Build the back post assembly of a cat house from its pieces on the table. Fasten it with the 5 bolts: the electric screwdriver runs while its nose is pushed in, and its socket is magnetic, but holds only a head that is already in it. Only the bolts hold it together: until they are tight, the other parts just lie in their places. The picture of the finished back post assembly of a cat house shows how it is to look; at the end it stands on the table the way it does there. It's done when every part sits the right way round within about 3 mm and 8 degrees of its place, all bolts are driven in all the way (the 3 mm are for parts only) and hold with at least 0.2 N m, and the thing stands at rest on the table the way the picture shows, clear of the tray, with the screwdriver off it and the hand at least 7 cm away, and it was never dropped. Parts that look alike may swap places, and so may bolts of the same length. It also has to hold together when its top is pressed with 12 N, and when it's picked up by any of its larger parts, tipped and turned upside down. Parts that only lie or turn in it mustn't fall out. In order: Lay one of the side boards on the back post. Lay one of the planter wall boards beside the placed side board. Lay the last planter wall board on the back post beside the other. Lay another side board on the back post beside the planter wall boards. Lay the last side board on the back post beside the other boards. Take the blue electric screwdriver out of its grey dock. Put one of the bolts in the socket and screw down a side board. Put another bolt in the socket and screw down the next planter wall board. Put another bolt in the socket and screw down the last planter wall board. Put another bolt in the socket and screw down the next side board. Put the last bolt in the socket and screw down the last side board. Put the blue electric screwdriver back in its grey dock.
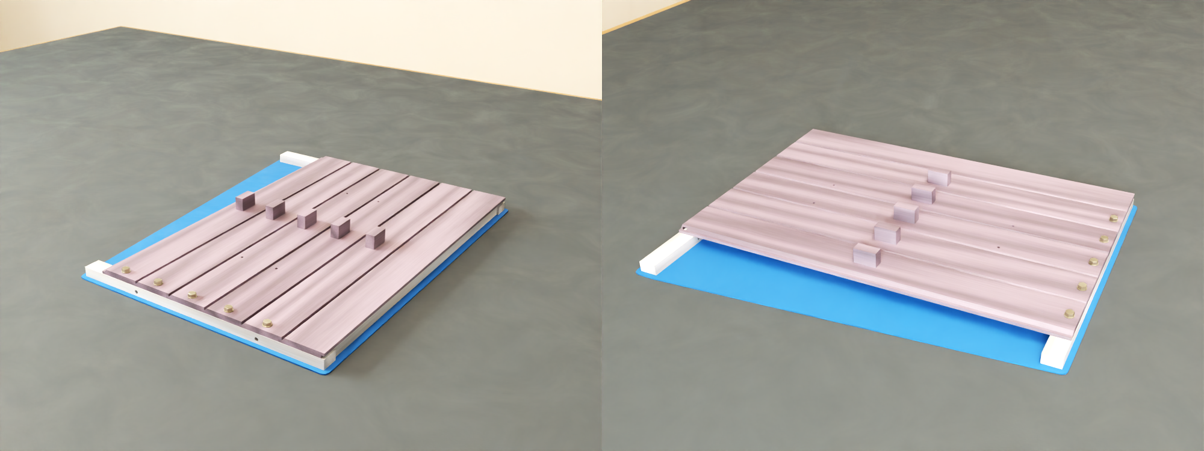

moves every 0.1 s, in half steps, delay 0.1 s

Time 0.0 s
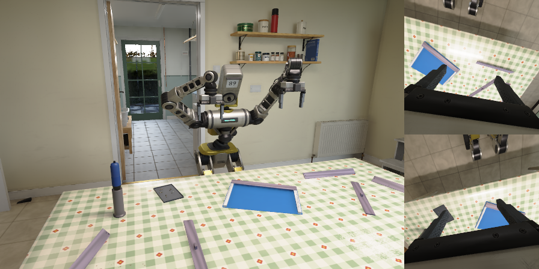C515 R511565566500600500597500526110e454542594 L615549566500600500597500526110e620528630

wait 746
R500498500 L500496500
R500486500e500486500 L500486500e500486500
R500468500e500468500 L500470500e501468501
R500454500e500454500 L500456500e503452503
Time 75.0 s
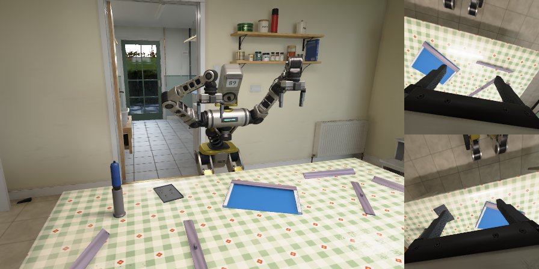C515 R511562566500600500597500526110e454541594 L615547566500600500597500526110e619527629

R500452500e499450499 L500452500e501448501
R500456500e499454499 L500456500e503452500
R500468500 L500466500e503464500
R500486500
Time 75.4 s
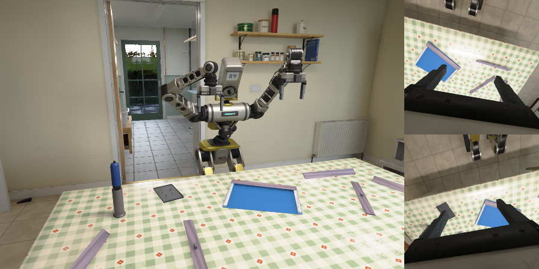C515 R511552566500600500597500526110e454530594 L615536566500600500597500526110e620515630

hold
hold
L500498500
hold
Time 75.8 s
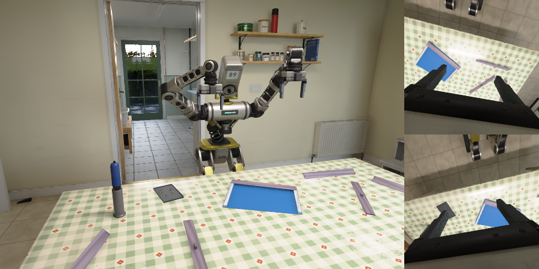C515 R511552566500600500597500526110e454530594 L616536566500600500597500526110e620515630

hold
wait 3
B504500500
B514500500
B526500500
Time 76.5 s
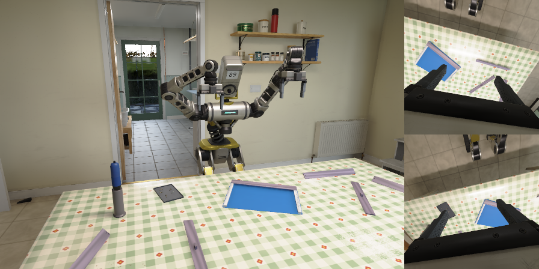C515 R511551566500600500597500526110e454530594 L616536566500600500597500526110e620515629

B538500500
B549500500
B557500500
B562500500
